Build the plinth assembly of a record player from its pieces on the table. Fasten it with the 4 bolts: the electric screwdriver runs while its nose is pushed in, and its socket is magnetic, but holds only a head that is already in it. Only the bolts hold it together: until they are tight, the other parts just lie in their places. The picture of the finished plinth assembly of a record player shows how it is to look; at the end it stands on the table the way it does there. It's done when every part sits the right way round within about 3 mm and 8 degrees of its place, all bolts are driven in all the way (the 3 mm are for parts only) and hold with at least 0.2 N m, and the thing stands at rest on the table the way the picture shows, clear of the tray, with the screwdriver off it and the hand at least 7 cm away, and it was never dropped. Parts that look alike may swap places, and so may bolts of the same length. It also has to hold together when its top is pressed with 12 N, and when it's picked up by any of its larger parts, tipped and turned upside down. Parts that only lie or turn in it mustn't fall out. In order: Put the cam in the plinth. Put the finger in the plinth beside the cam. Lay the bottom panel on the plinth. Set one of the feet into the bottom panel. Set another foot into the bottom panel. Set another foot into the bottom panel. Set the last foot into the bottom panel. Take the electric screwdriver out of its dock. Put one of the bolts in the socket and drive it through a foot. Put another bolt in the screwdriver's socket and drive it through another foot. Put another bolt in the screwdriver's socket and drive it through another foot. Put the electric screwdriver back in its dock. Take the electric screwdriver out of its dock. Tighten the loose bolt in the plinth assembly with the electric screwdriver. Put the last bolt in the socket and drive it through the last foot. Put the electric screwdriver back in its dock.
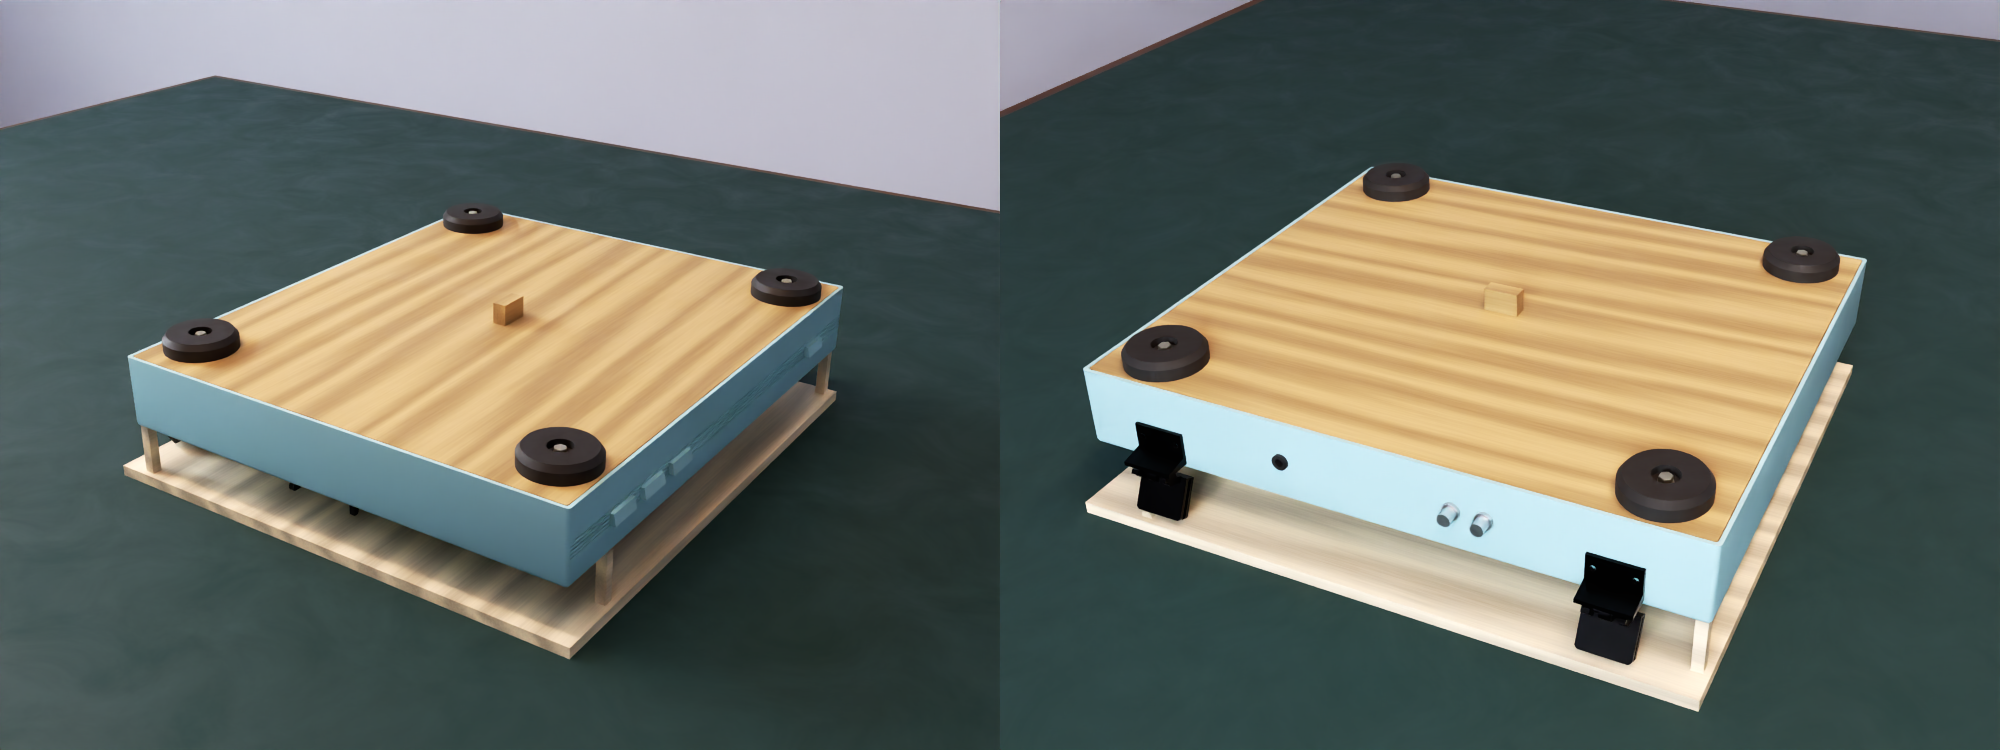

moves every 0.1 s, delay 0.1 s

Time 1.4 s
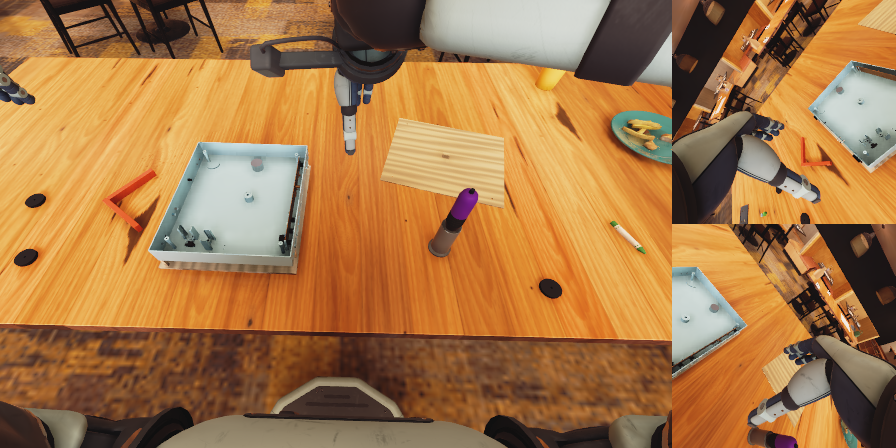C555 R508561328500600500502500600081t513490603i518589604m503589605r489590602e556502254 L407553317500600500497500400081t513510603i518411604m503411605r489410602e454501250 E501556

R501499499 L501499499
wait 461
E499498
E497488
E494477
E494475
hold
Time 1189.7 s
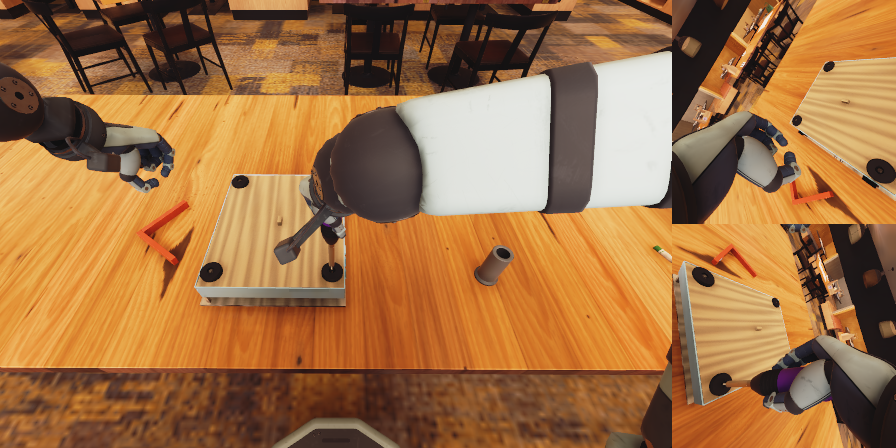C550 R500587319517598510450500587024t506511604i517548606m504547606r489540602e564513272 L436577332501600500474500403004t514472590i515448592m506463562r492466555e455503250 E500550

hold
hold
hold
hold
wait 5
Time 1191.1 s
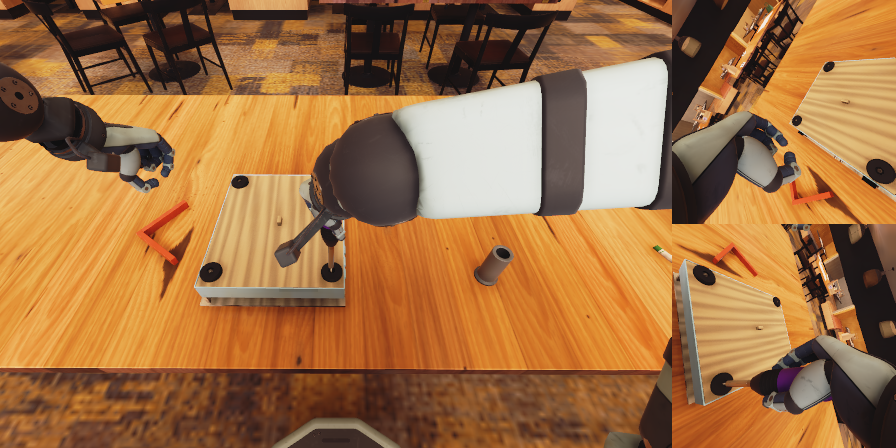C550 R500587319517598510450500587024t507511604i517548606m504547606r489540602e563513272 L436577332501600500474500403004t514472590i515448592m506463562r492466555e454503250 E500550

Rt503525495
hold
hold
Rt504524496
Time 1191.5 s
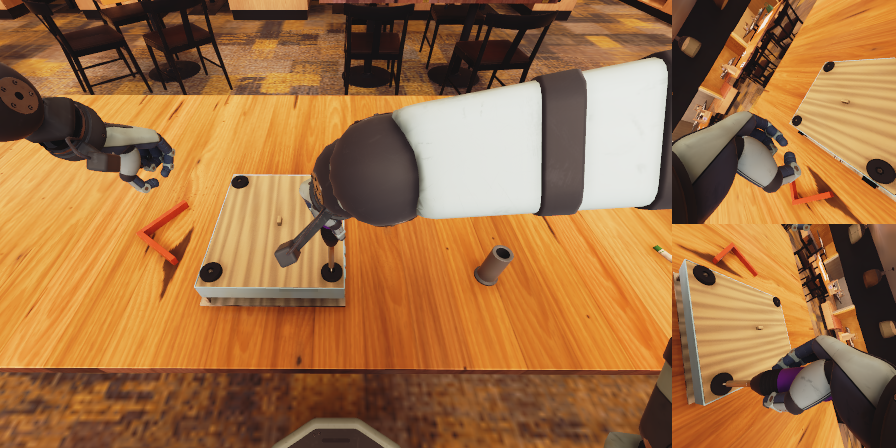C550 R500587319517598510450500587024t506511604i517548606m504547606r489540602e563513272 L436577332501600500474500403004t514472590i515448592m506463562r492466555e454503250 E500550

hold
hold
hold
hold
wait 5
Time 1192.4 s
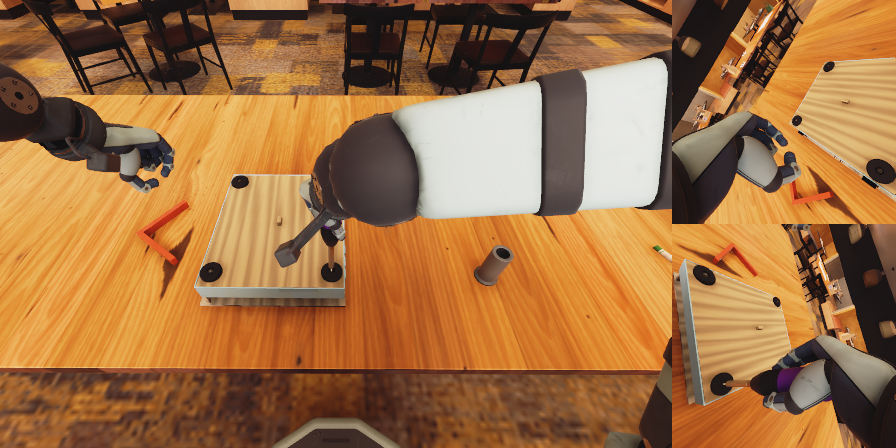C550 R500587319517598510450500587024t506511604i517548606m504547606r489540602e563513272 L436577332501600500474500403004t514472590i515448592m506463562r492466555e454503250 E500550

hold
hold
hold
hold
hold
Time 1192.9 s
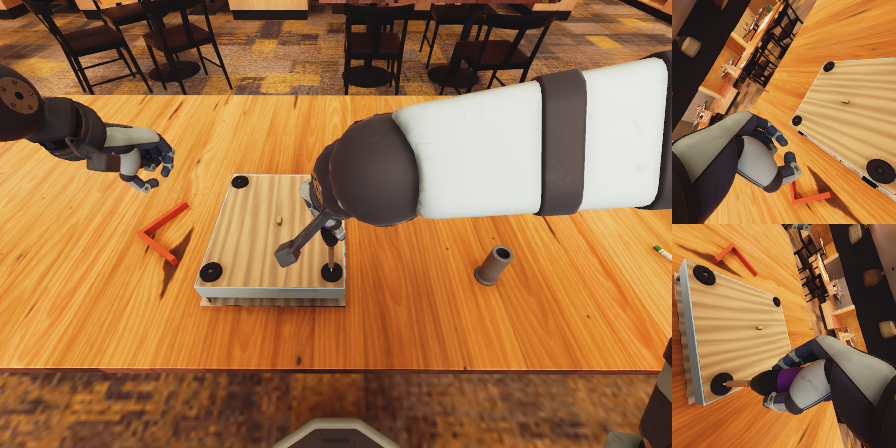C550 R500587319517598510450500587024t506511604i517548606m504547606r489540602e563513272 L436577332501600500474500403004t514472590i515448592m506463562r492466555e454503250 E500550

hold
hold
hold
hold
hold
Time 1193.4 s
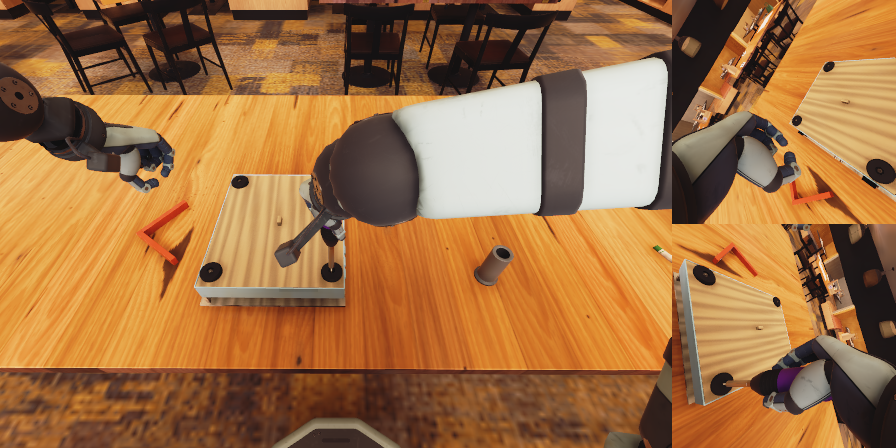C550 R500587319517598510450500587024t506511604i517548606m504547606r489540602e563513272 L436577332501600500474500403004t514472590i515448592m506463562r492466555e454503250 E500550

hold
hold
hold
hold
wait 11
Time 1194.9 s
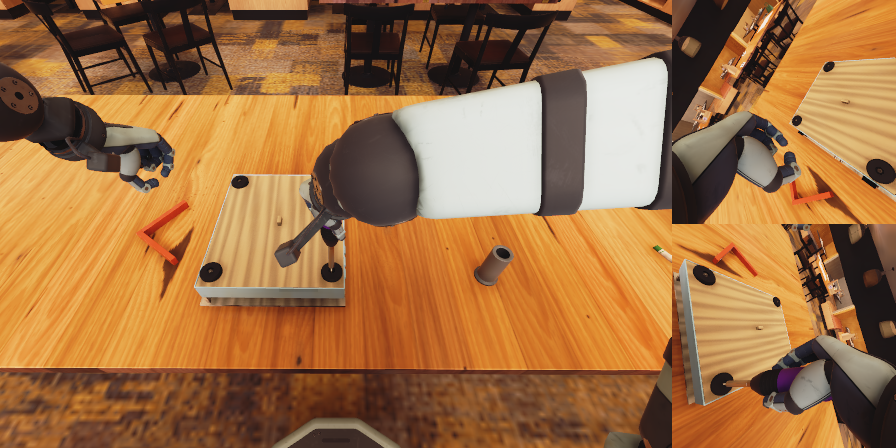C550 R500587319517598510450500587024t506511604i517548606m504547606r489540602e563513272 L436577332501600500474500403004t514472590i515448592m506463562r492466555e454503250 E500550

hold
hold
hold
hold
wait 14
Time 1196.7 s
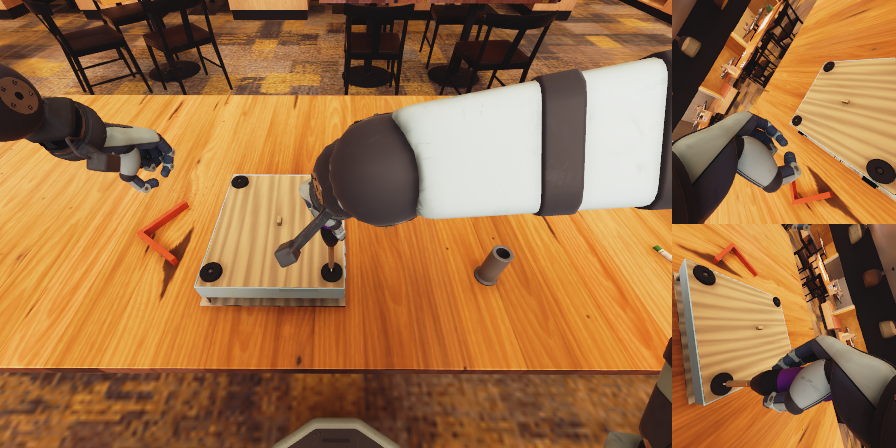C550 R500587319517598510450500587024t506511604i517548606m504547606r489540602e563513272 L436577332501600500474500403004t514472590i515448592m506463562r492466555e454503250 E500550

hold
hold
hold
hold
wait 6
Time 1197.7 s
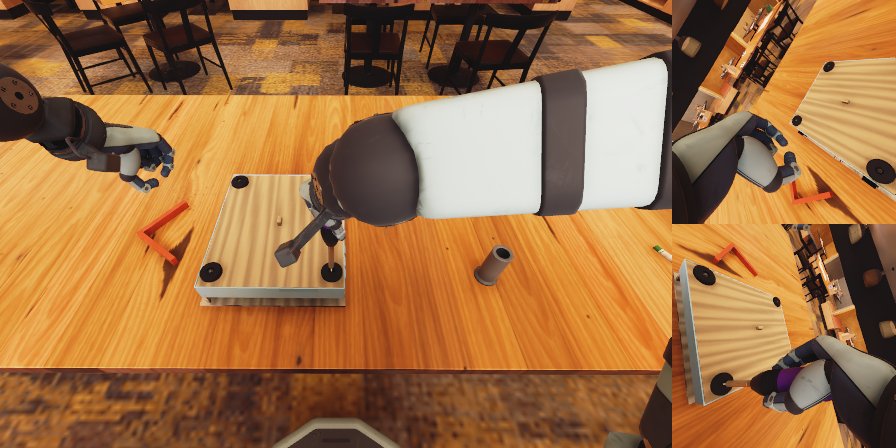C550 R500587319517598510450500587024t506511604i517548606m504547606r489540602e563513272 L436577332501600500474500403004t514472590i515448592m506463562r492466555e454503250 E500550

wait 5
R500500500
R500501501
hold
R501500499
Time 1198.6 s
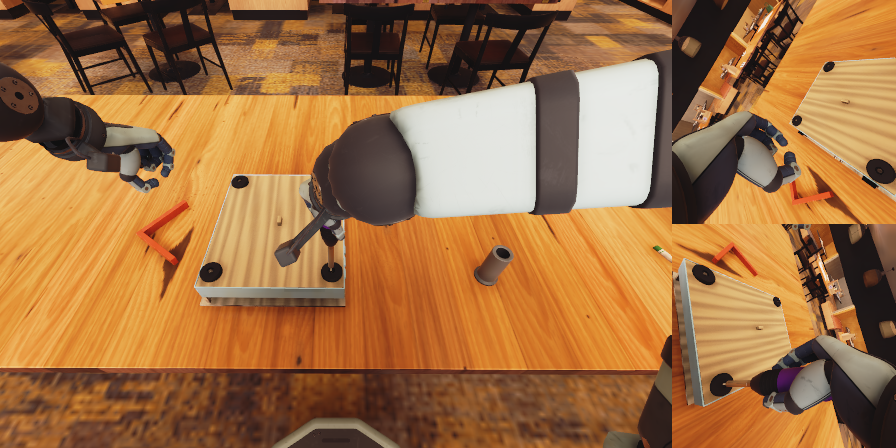C550 R500588320517598510450500587024t506511604i517548606m504547606r489540602e563514273 L436577332501600500474500403004t514472590i515448592m506463562r492466555e455503250 E500550

R501501499
R500502499
R500502499
R500501499
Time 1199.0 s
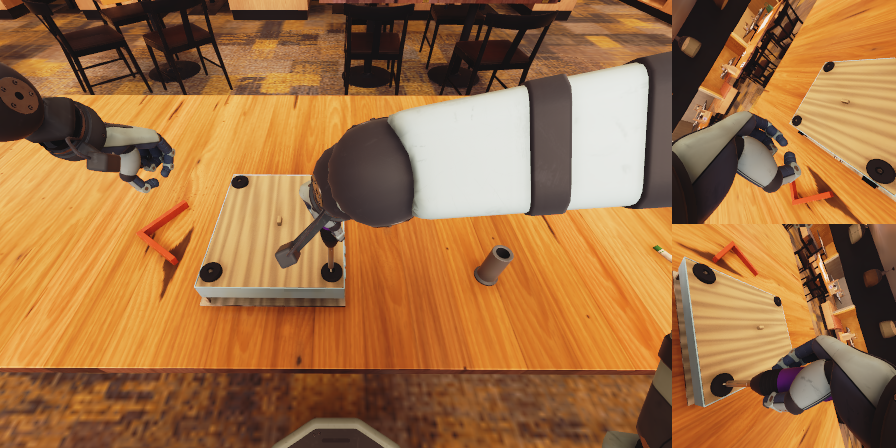C550 R500589320517598510450500587024t506511604i517548606m504547606r489540602e563514273 L436577332501600500474500403004t514472590i515448592m506463562r492466555e454503250 E500550

hold
R501500498
R501501497
R500499499
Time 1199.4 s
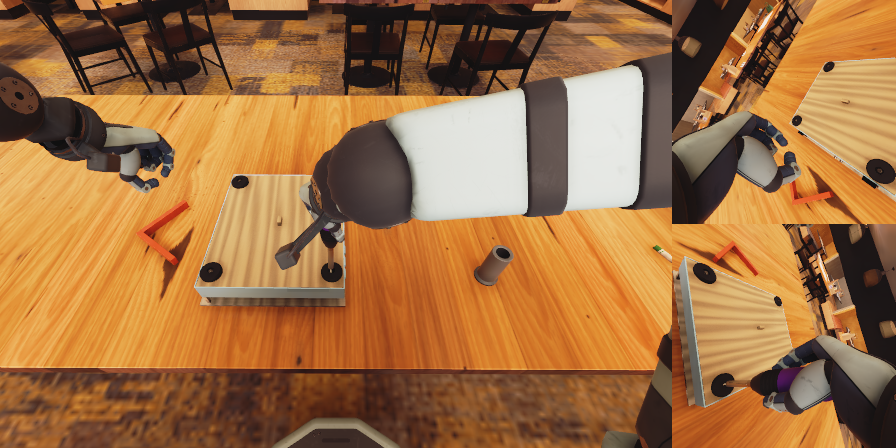C550 R500589319517598510450500587024t506511604i517548606m504547606r489540602e563514273 L436577332501600500474500403004t514472590i515448592m506463562r492466555e454503250 E500550

R500499499
hold
R501499498
hold
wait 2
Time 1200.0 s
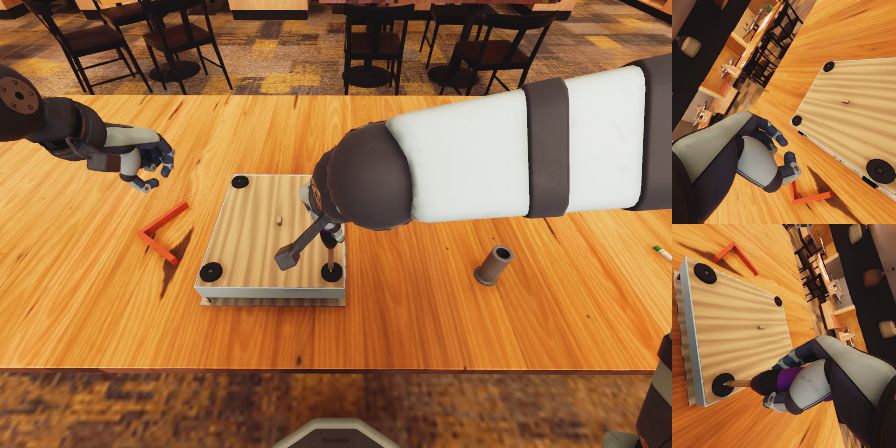C550 R500589319517598510450500587024t506511604i517548606m504547606r489540602e563514273 L436577332501600500474500403004t514472590i515448592m506463562r492466555e454503250 E500550

R501497498
R501496498
hold
hold
hold
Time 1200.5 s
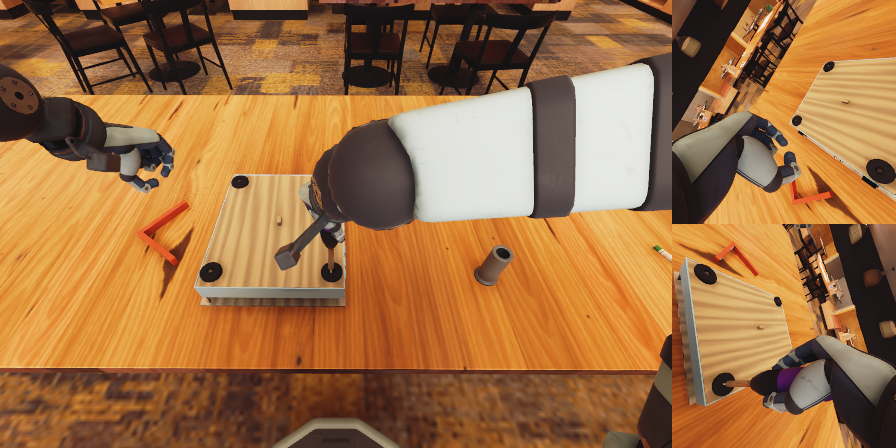C550 R500589319517598510450500587024t506511604i517548606m504547606r489540602e563514273 L436577332501600500474500403004t514472590i515448592m506463562r492466555e454503250 E500550

hold
hold
hold
hold
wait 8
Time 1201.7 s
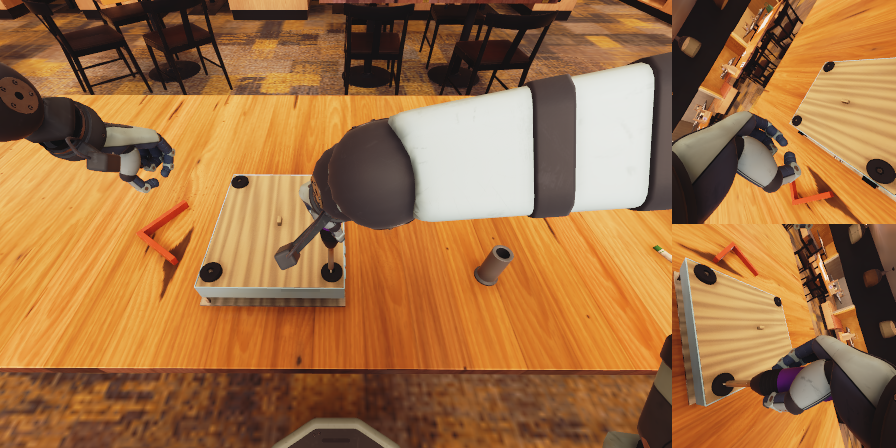C550 R500588319517598510450500587024t506511604i517548606m504547606r489540602e563514273 L436577332501600500474500403004t514472590i515448592m506463562r492466555e454503250 E500550

hold
hold
hold
hold
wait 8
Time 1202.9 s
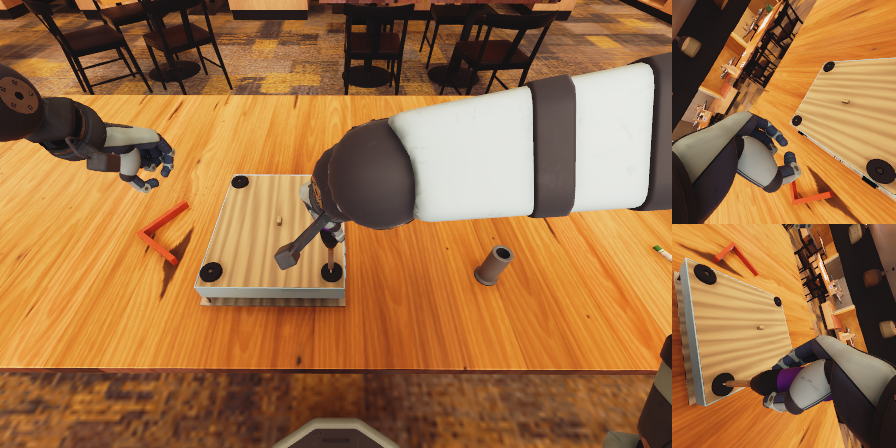C550 R500588319517598510450500587024t506511604i517548606m504547606r489540602e563514273 L436577332501600500474500403004t514472590i515448592m506463562r492466555e454503250 E500550

hold
hold
hold
hold
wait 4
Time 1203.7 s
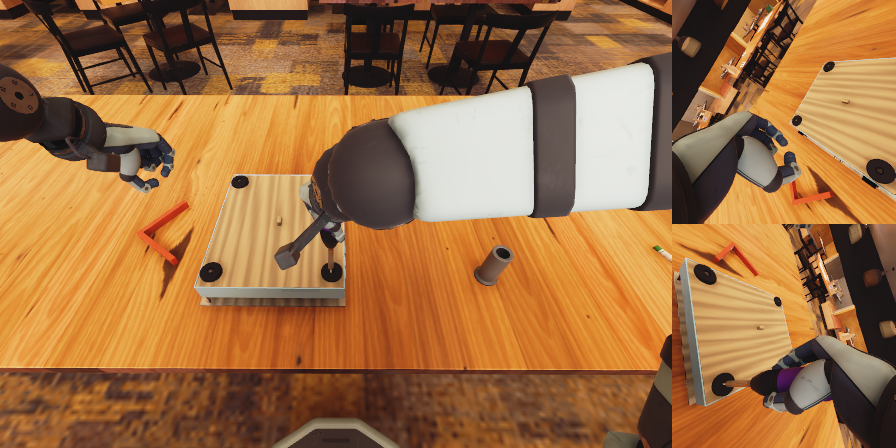C550 R500588319517598510450500587024t506511604i517548606m504547606r489540602e563514273 L436577332501600500474500403004t514472590i515448592m506463562r492466555e454503250 E500550

hold
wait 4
R501498499
R501498501
R502499501
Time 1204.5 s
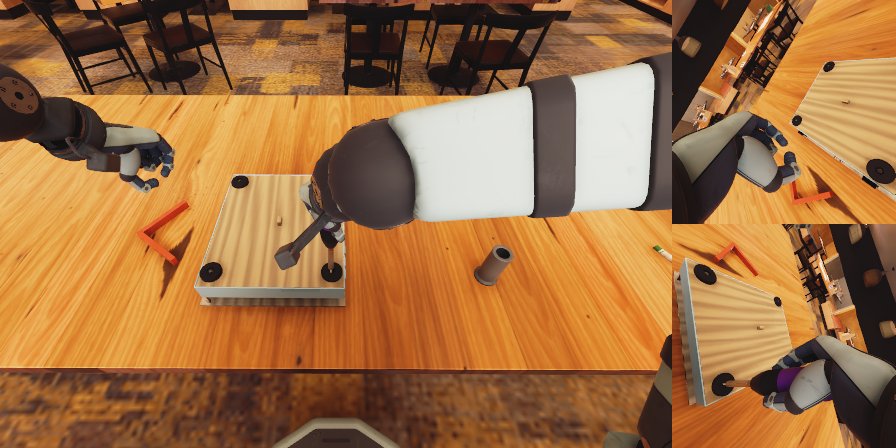C550 R500588319517598510450500587024t506511604i517548606m504547606r489540602e563514273 L436577332501600500474500403004t514472590i515448592m506463562r492466555e455503250 E500550

hold
R501501498
R500501498
hold
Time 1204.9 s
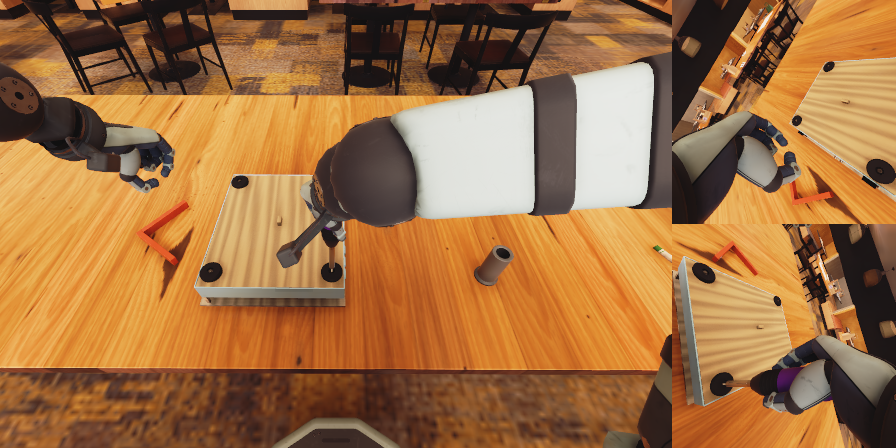C550 R500589320517598510450500587024t506511604i517548606m504547606r489540602e563514273 L436577332501600500474500403004t514472590i515448592m506463562r492466555e454503250 E500550

R501500499
R501501498
R501501497
R501499498
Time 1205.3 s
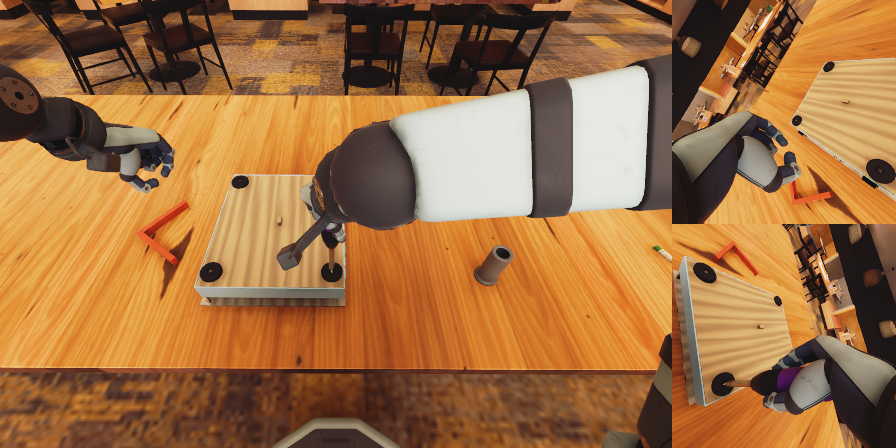C550 R500589319517598510450500587024t506511604i517548606m504547606r489540602e563514273 L436577332501600500474500403004t514472590i515448592m506463562r492466555e454503250 E500550

hold
hold
hold
R500499499
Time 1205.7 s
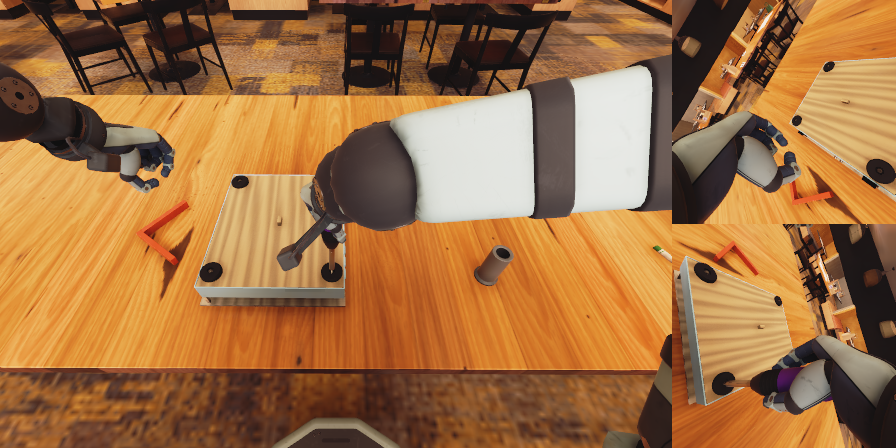C550 R500589319517598510450500587024t506511604i517548606m504547606r489540602e563514273 L436577332501600500474500403004t514472590i515448592m506463562r492466555e454503250 E500550

hold
R501498498
R501497498
hold
R500497499
hold
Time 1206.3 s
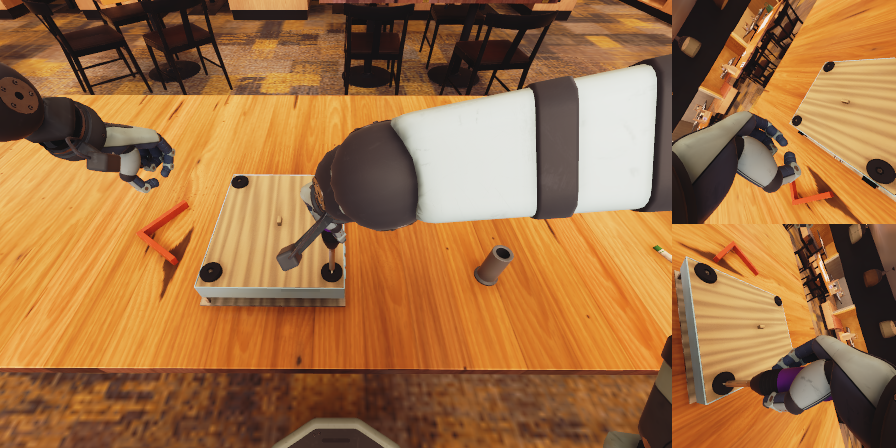C550 R500589319517598510450500587024t506511604i517548606m504547606r489540602e563514272 L436577332501600500474500403004t514472590i515448592m506463562r492466555e454503250 E500550

hold
hold
hold
hold
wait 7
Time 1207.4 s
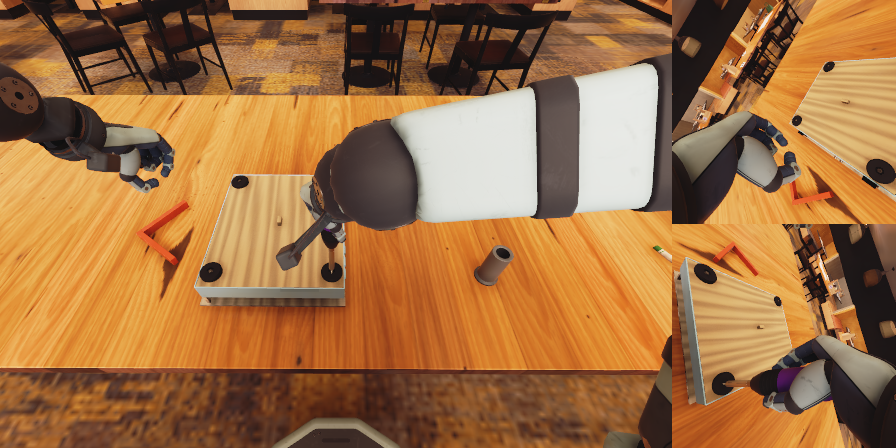C550 R500589319517598510450500587024t506511604i517548606m504547606r489540602e563514272 L436577332501600500474500403004t514472590i515448592m506463562r492466555e454503250 E500550

hold
hold
hold
hold
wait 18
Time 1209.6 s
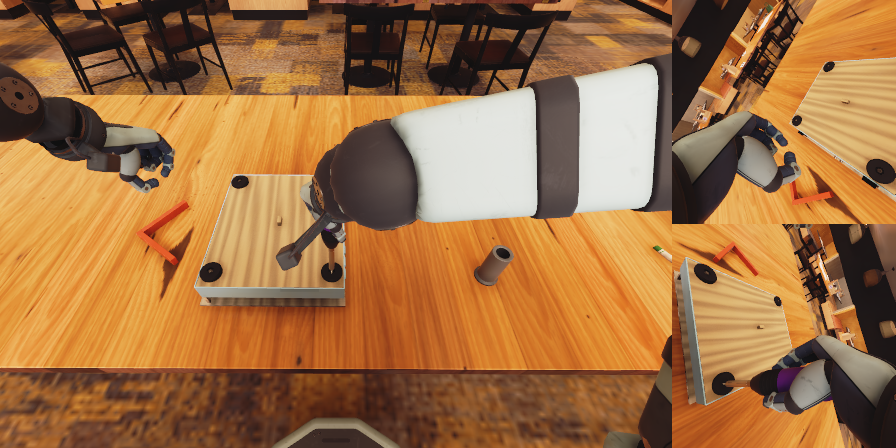C550 R500589319517598510450500587024t506511604i517548606m504547606r489540602e563514272 L436577332501600500474500403004t514472590i515448592m506463562r492466555e454503250 E500550

hold
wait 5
R501498500i499486494
R501499502
R501500501
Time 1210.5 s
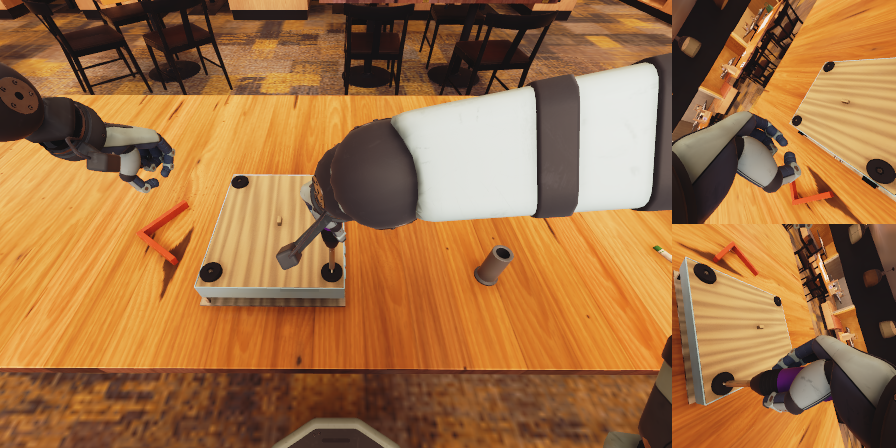C550 R500588319517598510450500587024t506511604i516548606m504547606r489540602e563514272 L436577332501600500474500403004t514472590i515448592m506463562r492466555e455503250 E500550

R500501500i501487495
R500501499
R501500499
R501500498i499486494
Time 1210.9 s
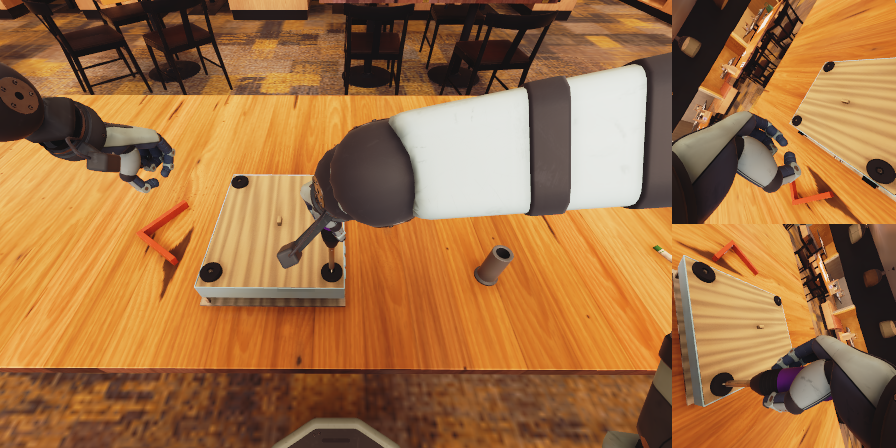C550 R500589320517598510450500587024t506511604i518548606m505547606r489540602e563514273 L436577332501600500474500403004t514472590i515448592m506463562r492466555e455503250 E500550

R501500498i498485493
R501500497
R501500497
Ri498486494
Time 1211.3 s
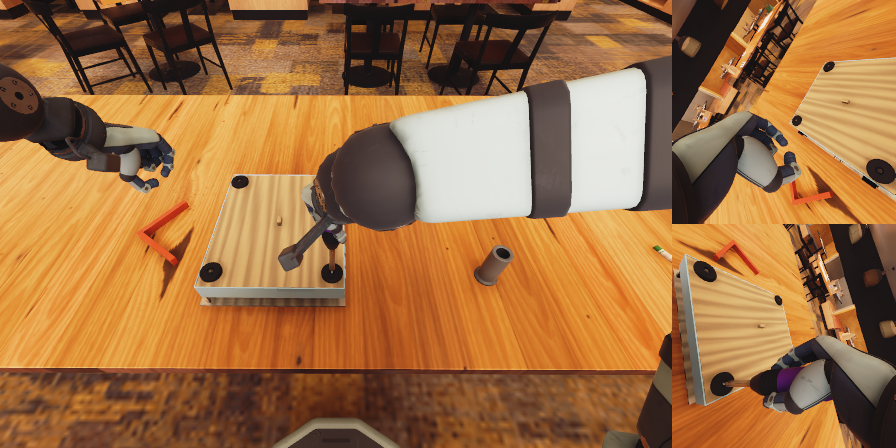C550 R501590319517598510450500587024t506511604i518547606m505547606r489540602e563514273 L436577332501600500474500403004t514472590i515448592m506463562r492466555e455503250 E500550

R501500498
hold
R500500499i499486494
R500501499
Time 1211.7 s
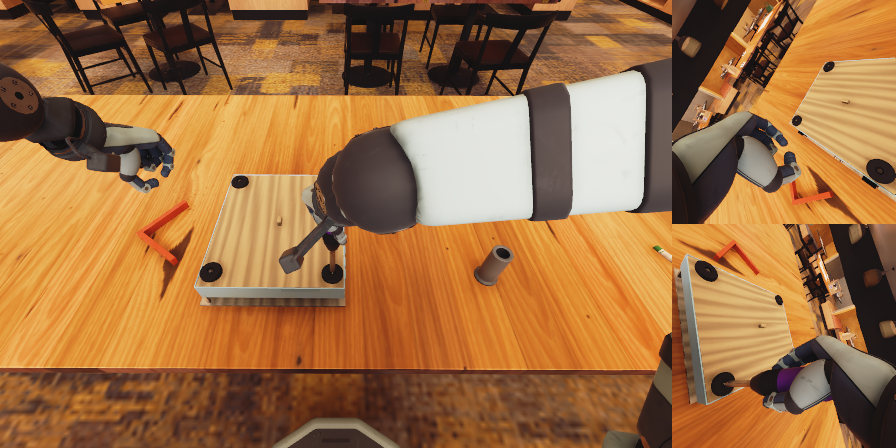C550 R501590319517598510450500587024t506511604i517548606m505547606r489540602e563514273 L436577332501600500474500403004t514472590i515448592m506463562r492466555e454503250 E500550

hold
R501499499
hold
hold
hold
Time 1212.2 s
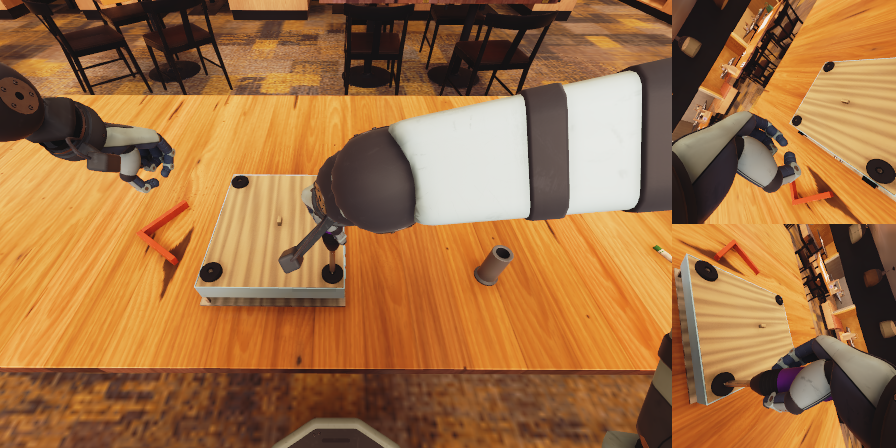C550 R501590319517598510450500587024t506511604i518548606m505547606r489540602e563514273 L436577332501600500474500403004t514472590i515448592m506463562r492466555e455503250 E500550

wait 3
R500498498
R500496498
hold
hold
Rt505525495
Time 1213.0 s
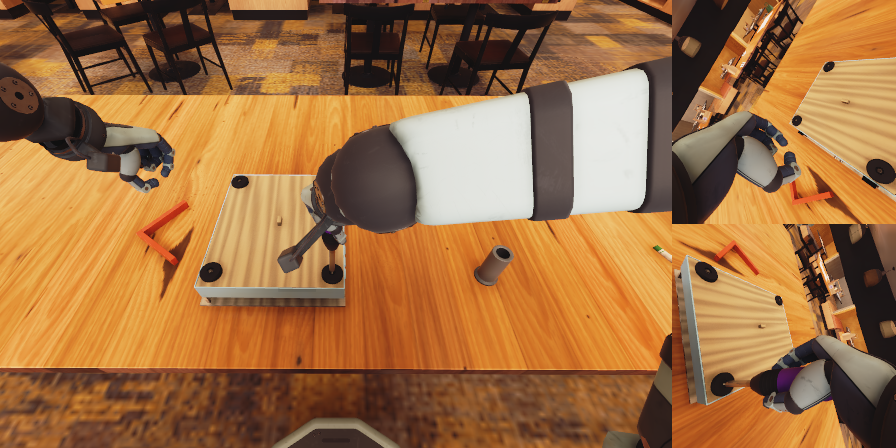C550 R500590319517598510450500587024t506511604i518548606m505547606r489540602e563514273 L436577332501600500474500403004t514472590i515448592m506463562r492466555e455503250 E500550

hold
hold
hold
hold
hold
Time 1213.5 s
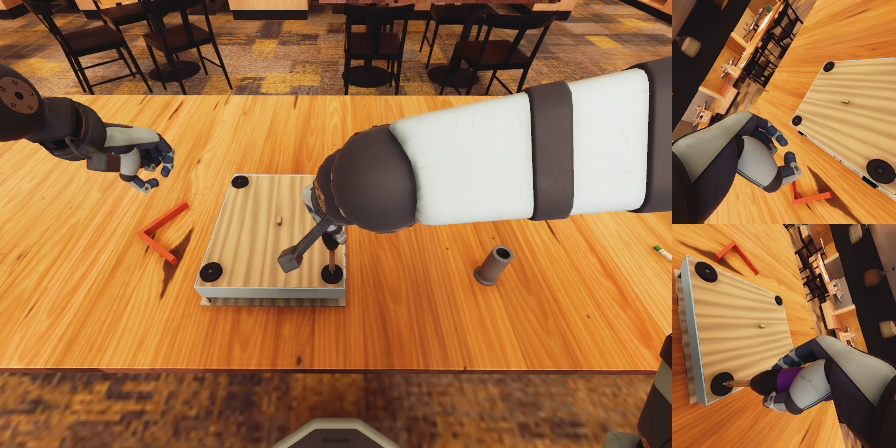C550 R500590319517598510450500587024t506511604i518548606m505547606r489540602e563514273 L436577332501600500474500403004t514472590i515448592m506463562r492466555e454503250 E500550

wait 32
R500499500
R500499501
R501499501
R501500500
R501501499
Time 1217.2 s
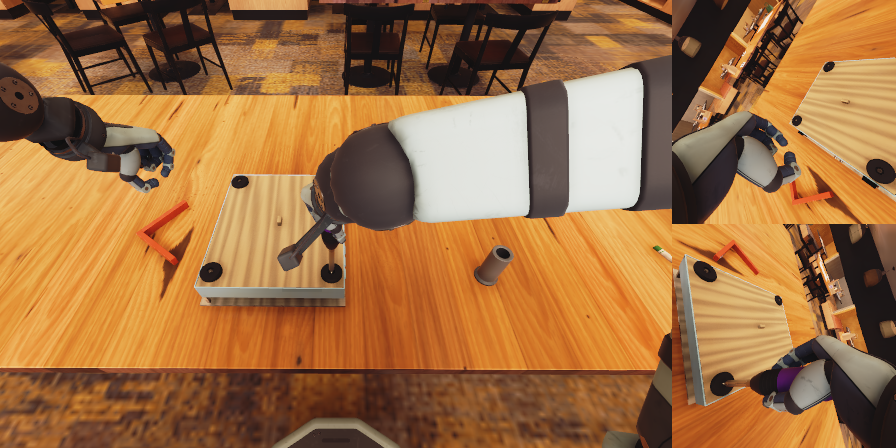C550 R500590320517598510450500587024t507511604i518548606m505547606r489540602e563514273 L436577332501600500474500403004t514472590i515448592m506463562r492466555e455503250 E500550

R500502498
R500501498
R500501499
hold
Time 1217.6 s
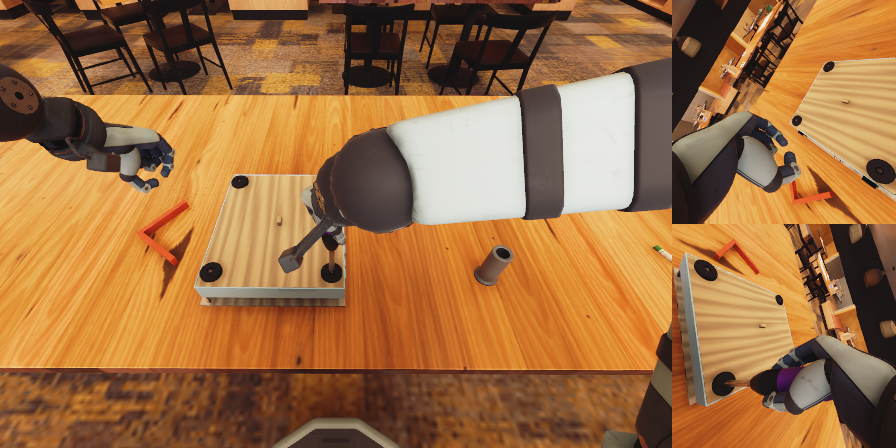C550 R500591320517598510450500587024t507511604i518548606m505547606r489540602e563514274 L436577332501600500474500403004t514472590i515448592m506463562r492466555e454503250 E500550

R500498498
R501499499
R501499499
hold
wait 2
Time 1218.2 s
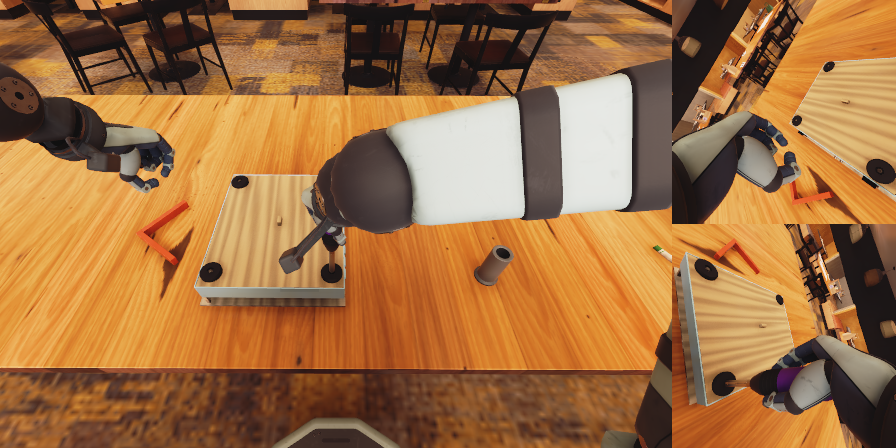C550 R500591320517598510450500587024t507511604i518548606m505547606r489540602e563514274 L436577332501600500474500403004t514472590i515448592m506463562r492466555e454503250 E500550

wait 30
Rt504524495
hold
hold
hold
Rt504524496
hold
hold
hold
hold
hold
hold
hold
hold
hold
hold
hold
hold
hold
hold
hold
hold
hold
hold
hold
hold
hold
hold
hold
hold
R500499499
R500501499
R500502499
R501502498t504525496
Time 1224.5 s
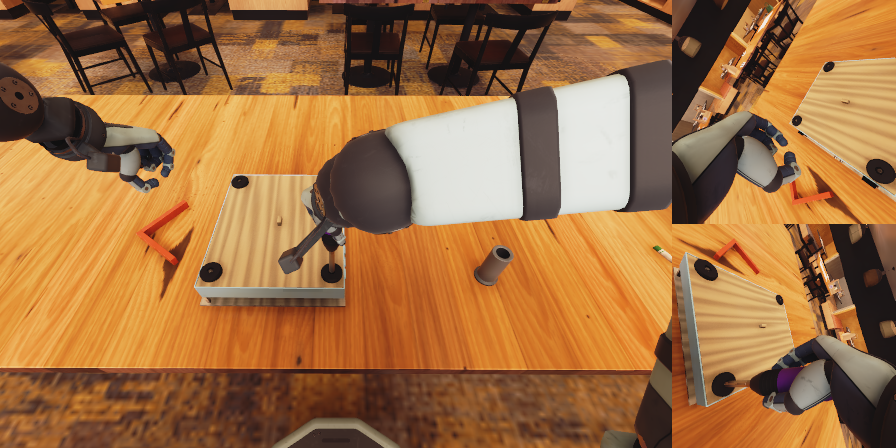C550 R500591320517598510450500587024t506510604i518547606m505547606r489540602e563514274 L436577332501600500474500403004t514472590i515448592m506463562r492466555e454503250 E500550

R501503499
hold
hold
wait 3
Re495494492
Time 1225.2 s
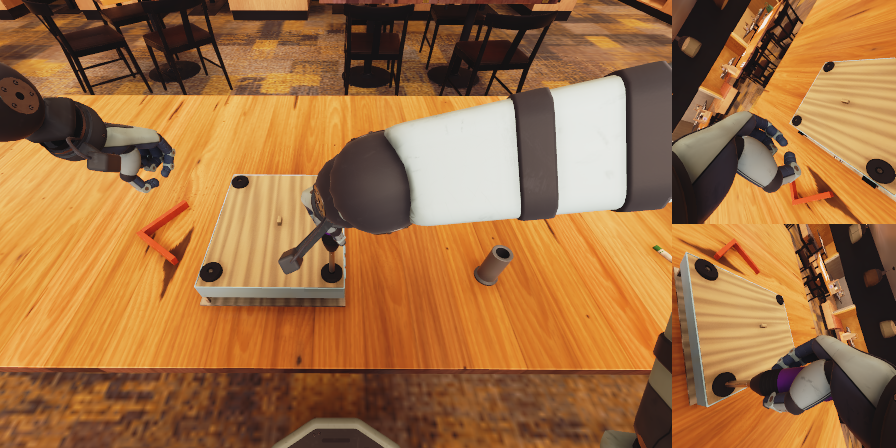C550 R500592320517598510450500587024t506511604i518547606m505547606r489540602e562515274 L436577332501600500474500403004t514472590i515448592m506463562r492466555e454504251 E500550

R501504499t506535491i499482491m500489494
R501507498t507541487i499478489m500487493
R501509499t508542486
R502509499m498488493
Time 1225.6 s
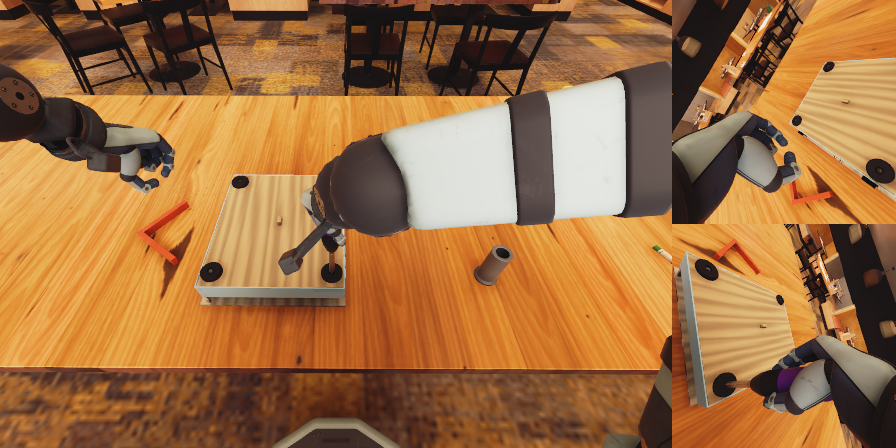C550 R500592320517598510450500587023t505511604i517547605m506547606r489540602e561513272 L436577332501600500474500403004t514472590i515448592m506463562r492466555e455504251 E500550

R502509498m496489494
Rt511541486m497488494
R503509500t512541486i499479489m500487493
R503509500
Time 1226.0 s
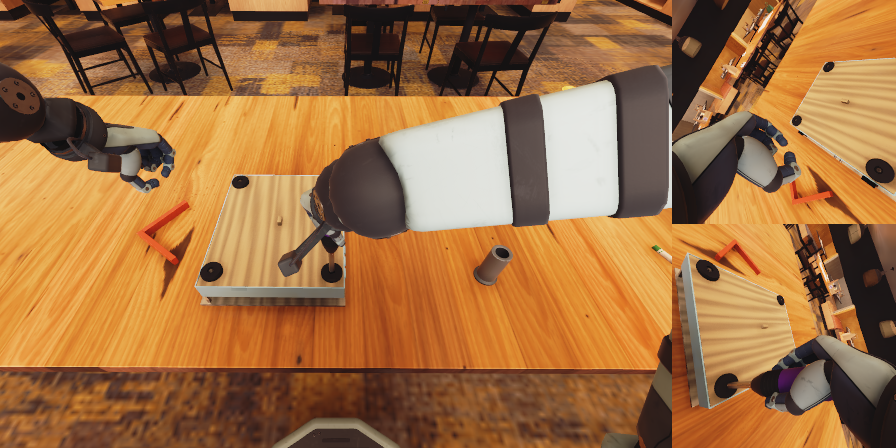C550 R500593320517598510450500587022t504512604i517547605m503546606r489540602e561513273 L436577332501600500474500403004t514472590i515448592m506463562r492466555e454504251 E500550

hold
R502509499
R502509499m504489494
hold
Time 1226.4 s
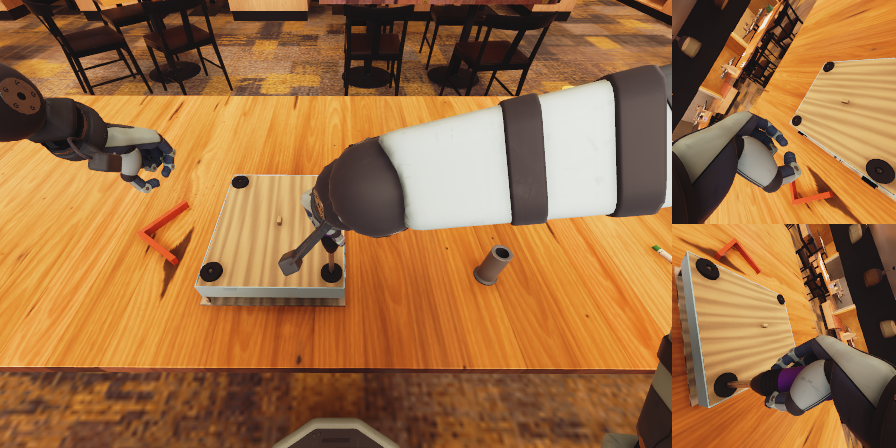C550 R500593320517598510450500587021t504512604i519547605m501545605r489540602e561513273 L436578332500600500474500403004t514472590i515448592m506463562r492466555e454504251 E500550

Rm502488494
hold
hold
R502509498
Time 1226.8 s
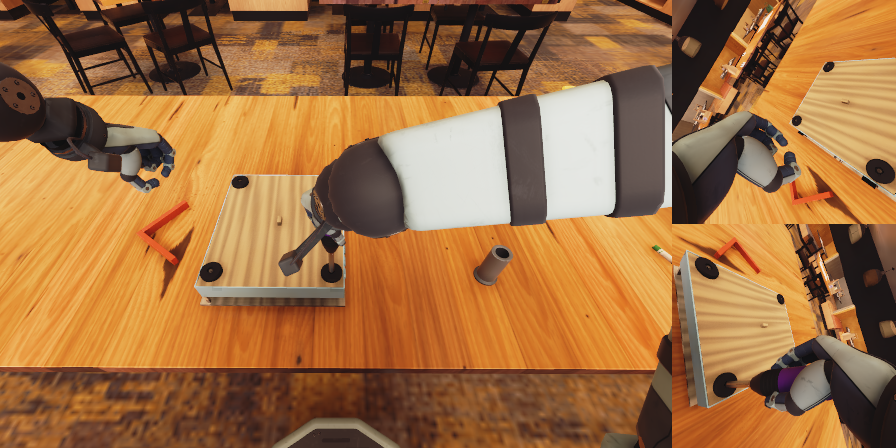C550 R500593320517598510450500587022t504512604i519547605m502546606r489540602e561513273 L436577332501600500474500403004t514472590i515448592m506463562r492466555e454504251 E500550

R502509499
hold
R502509499
hold
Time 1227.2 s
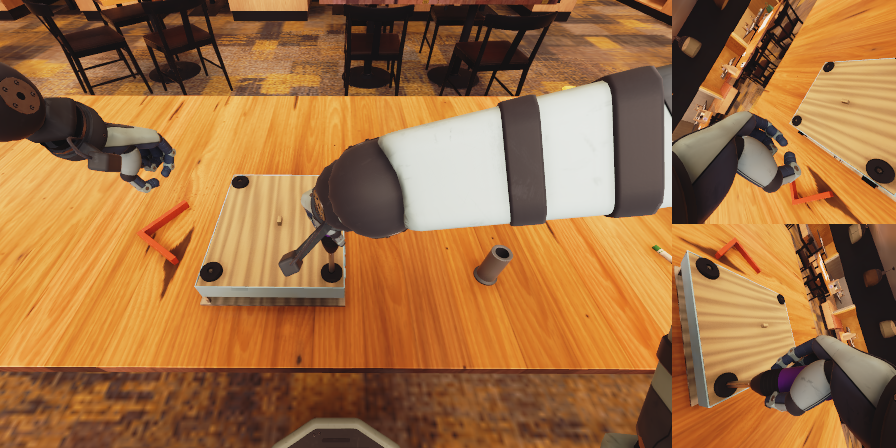C550 R500593320517598510450500587021t504512604i519547605m501545605r489540602e561513273 L436577332500600500474500403004t514472590i515448592m506463562r492466555e454504251 E500550

hold
R502509499
hold
hold
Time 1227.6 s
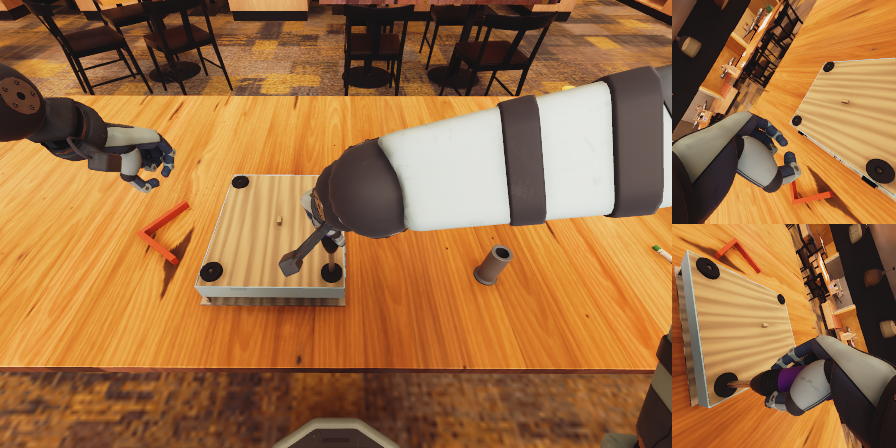C550 R500593320517598510450500587021t504512604i519547605m501545605r489540602e561514273 L436577332500600500474500403004t514472590i515448592m506463562r492466555e454504251 E500550

R502509499
hold
hold
R502510499
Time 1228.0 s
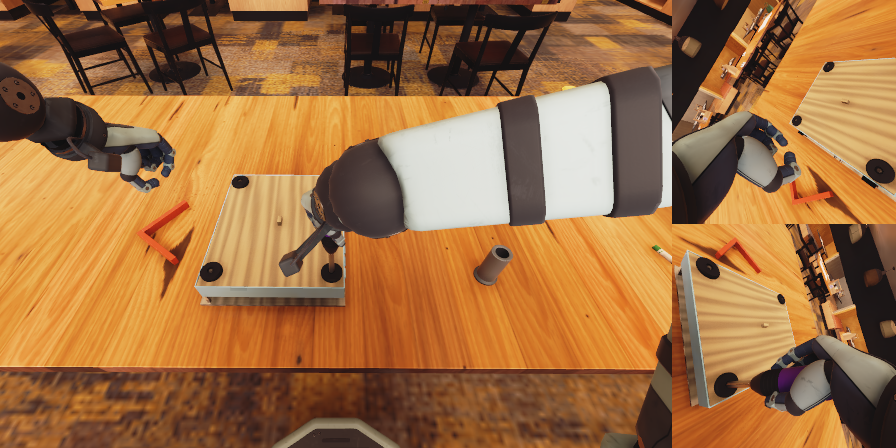C550 R500593320517598510450500587021t504512604i519547605m501545605r489540602e561514273 L436577332500600500474500403004t514472590i515448592m506463562r492466555e454504251 E500550

hold
R502509498
hold
R502509499
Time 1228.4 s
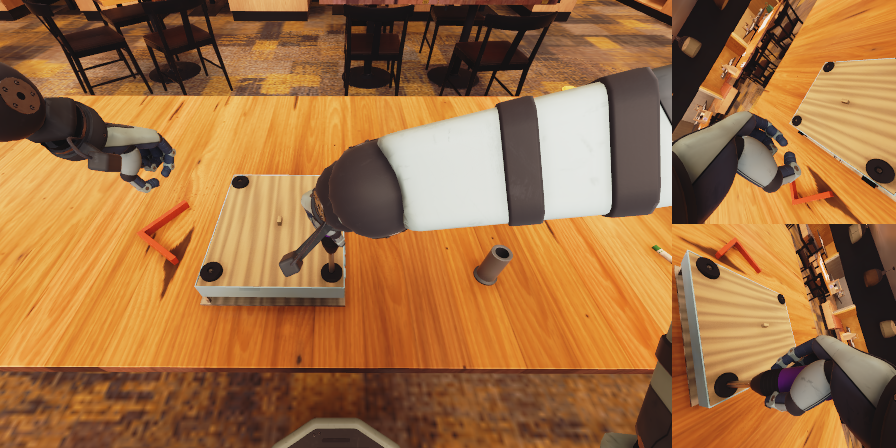C550 R500594320517598510450500587021t504512604i519547605m501545605r489540602e561514273 L436577332500600500474500403004t514472590i515448592m506463562r492466555e454504251 E500550

hold
hold
hold
R502509499
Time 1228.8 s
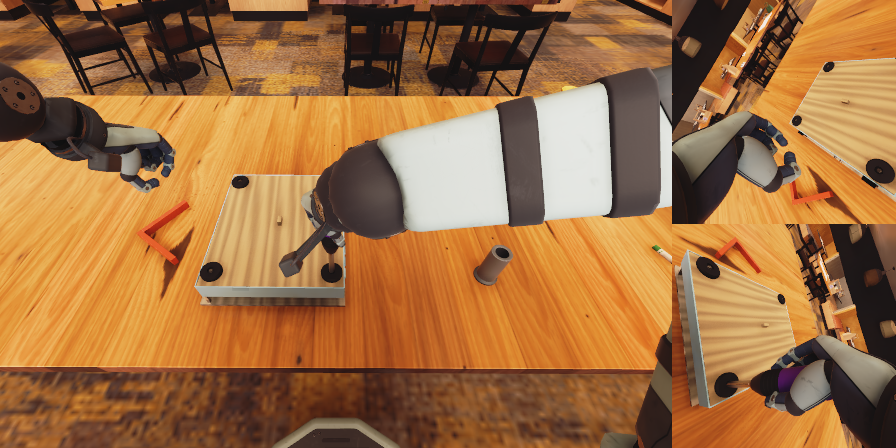C550 R500594320517598510450500587021t504512604i519547605m501545605r489540602e561514273 L436577332501600500474500403004t514472590i515448592m506463562r492466555e454504251 E500550

hold
R502510499
hold
R502509499
